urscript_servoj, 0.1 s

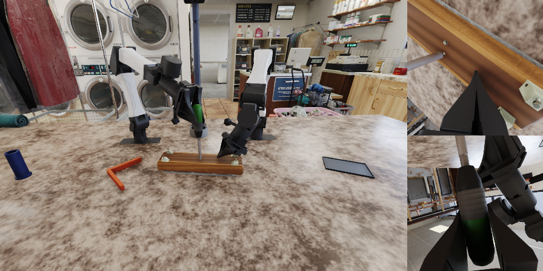R joints 46 -16 125 5 88 0, 338 -4 956, 61 68 -40, -74 67 0, 33. L joints 24 9 115 33 62 31, 335 69 822, 12 -56 -82, 2 83 -56, 0. Camera 922 -11 1167, -91 4 -41, 5 100 -1
servoj([0.8072, -0.2725, 2.1793, 0.0787, 1.5440, -0.0064]) # right
rq_move(144) # right
servoj([0.4192, 0.1654, 2.0147, 0.5728, 1.0874, 0.5376]) # left
rq_move(255) # left

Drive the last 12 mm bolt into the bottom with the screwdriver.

rq_move(178) # right
